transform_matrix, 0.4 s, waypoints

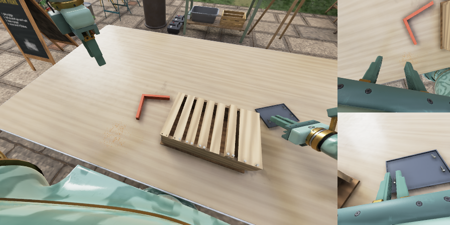R 559 -309 38, 73 42 -54, 50 -87 0, 11. L 451 330 246, -1 0 -100, -50 -86 1, 49. Base. Head 18 57. Camera 196 22 460, 52 17 -84, 31 -95 0
right matrix: 0.472 0.498 0.728 0.559 0.272 -0.867 0.417 -0.309 0.839 0.001 -0.545 0.038; gripper: 0.011
left matrix: 0.864 -0.503 -0.006 0.451 -0.503 -0.864 -0.003 0.330 -0.004 0.006 -1.000 0.246; gripper: 0.049
base: 0.000 0.000 0.000
head: 0.313 0.993

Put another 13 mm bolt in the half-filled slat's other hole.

right matrix: 0.472 0.498 0.728 0.559 0.272 -0.867 0.417 -0.309 0.839 0.001 -0.545 0.023
left matrix: 0.864 -0.503 -0.006 0.452 -0.503 -0.864 -0.003 0.330 -0.004 0.006 -1.000 0.245
base: 0.000 0.001 0.000
